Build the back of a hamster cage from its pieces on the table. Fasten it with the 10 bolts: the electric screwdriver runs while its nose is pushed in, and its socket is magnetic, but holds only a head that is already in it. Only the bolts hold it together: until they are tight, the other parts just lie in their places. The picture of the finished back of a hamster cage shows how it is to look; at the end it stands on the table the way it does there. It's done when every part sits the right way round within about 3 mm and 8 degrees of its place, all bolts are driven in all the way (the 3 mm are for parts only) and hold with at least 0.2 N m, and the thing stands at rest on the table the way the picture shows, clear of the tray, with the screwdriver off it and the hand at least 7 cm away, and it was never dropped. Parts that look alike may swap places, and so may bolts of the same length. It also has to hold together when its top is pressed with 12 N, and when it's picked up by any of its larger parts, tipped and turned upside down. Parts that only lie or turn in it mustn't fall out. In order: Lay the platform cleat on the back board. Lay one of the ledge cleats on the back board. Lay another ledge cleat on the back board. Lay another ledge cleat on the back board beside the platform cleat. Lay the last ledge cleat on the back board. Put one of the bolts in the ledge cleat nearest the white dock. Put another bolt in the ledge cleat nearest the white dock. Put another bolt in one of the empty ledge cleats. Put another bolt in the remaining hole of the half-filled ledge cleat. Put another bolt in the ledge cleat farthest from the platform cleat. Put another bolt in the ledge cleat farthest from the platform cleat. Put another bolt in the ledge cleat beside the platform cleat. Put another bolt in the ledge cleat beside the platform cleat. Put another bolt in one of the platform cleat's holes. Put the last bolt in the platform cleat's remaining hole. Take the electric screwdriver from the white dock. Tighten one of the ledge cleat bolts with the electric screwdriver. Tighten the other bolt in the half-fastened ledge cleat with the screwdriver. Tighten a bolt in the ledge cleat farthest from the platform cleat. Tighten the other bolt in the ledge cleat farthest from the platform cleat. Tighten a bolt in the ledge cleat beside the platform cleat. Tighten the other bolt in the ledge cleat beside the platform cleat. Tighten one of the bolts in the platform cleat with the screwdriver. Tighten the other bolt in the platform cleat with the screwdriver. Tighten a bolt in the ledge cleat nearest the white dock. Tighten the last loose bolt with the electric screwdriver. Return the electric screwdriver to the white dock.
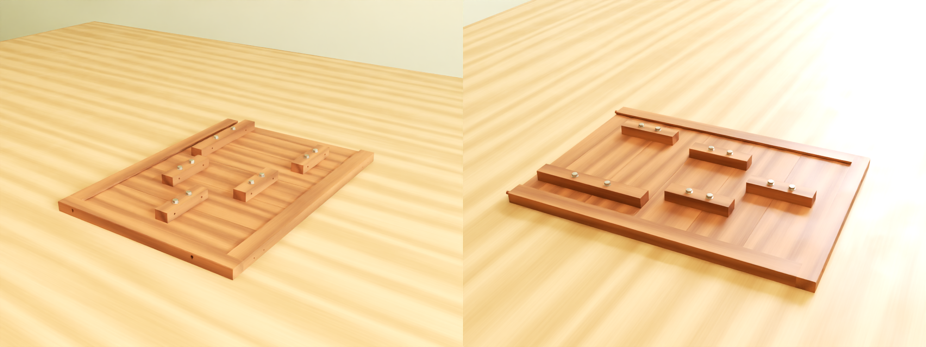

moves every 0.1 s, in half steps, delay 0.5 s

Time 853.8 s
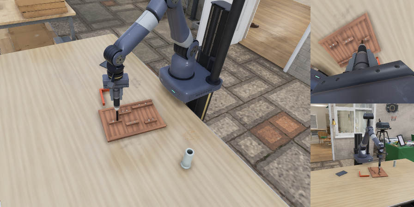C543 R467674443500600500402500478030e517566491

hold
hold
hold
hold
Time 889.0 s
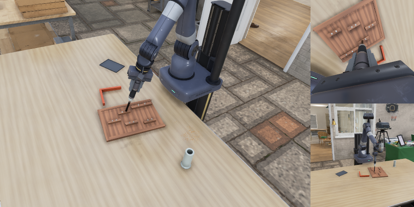C543 R488675461470596499407471478030e538555505

R498480502501500494500
R490472501502502486500
R487470506501502478500
R488472517500500472500
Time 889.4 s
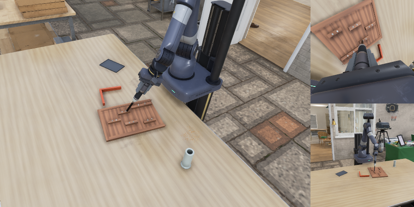C543 R495677462455589498413456479030e543554505

R491478525500500470500
R496484530502500468500
R500490530502500468500
R500494528502500470500
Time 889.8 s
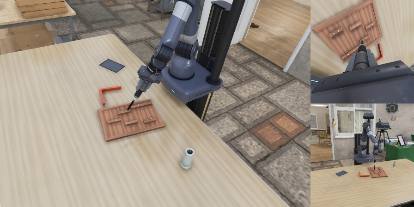C543 R494673462461592498410462479030e544553508

R499498522501498478500
R500498514500498486500
R501498508501500492500
hold
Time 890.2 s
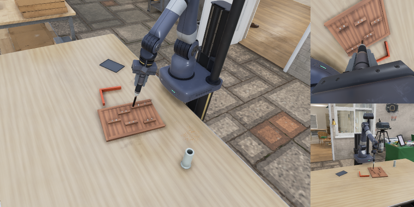C543 R493668468487599499403488479030e543553513

hold
hold
hold
hold
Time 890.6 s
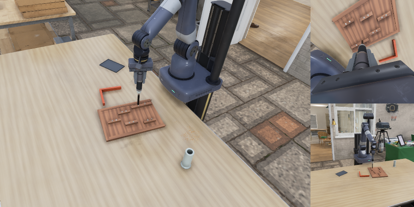C543 R493668471500600499402500478030e540553513

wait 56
R500498502
R499500506
R501502508
R501504510
R501504510
R501504508
R499504504
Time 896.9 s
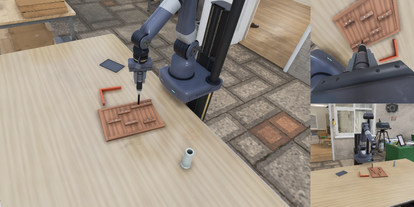C543 R493668471500600500402500478030e540553512

R500506502
R500508502
R500508502
R500508502
